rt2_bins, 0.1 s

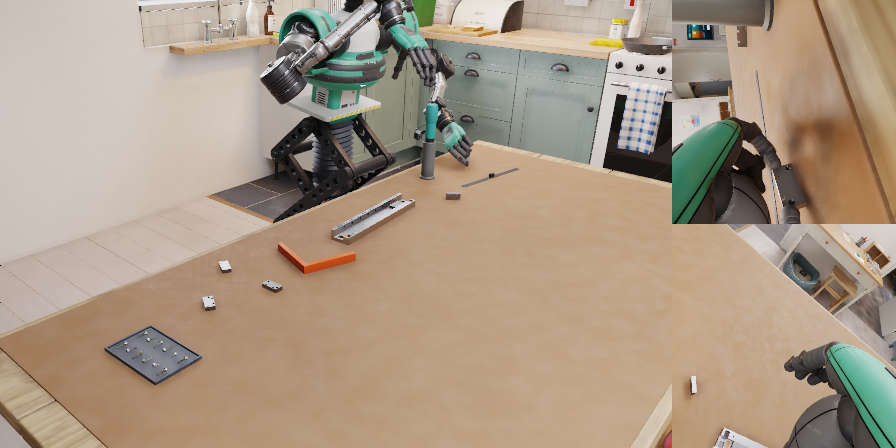R 446 -221 337, 0 0 -100, 100 0 0, 96, tips 15 -12 123, 21 106 124, 4 106 125, -13 107 122, -28 104 102. L 425 159 11, 65 34 -68, -47 88 0, 22, tips 17 -21 107, 17 -71 107, 6 -45 63, -10 -43 56, -22 -42 51. Base. Camera 1394 -1600 658, -60 69 -41, 75 66 1

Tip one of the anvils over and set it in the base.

0 128 128 128 128 128 128 0 128 128 128 128 128 128 128 128 128 128 128 128 128 128 128 128 128 127 128 128 128 238 128 128 128 128 128 128 128 128 128 128 128 128 128 128 128 128 128 128
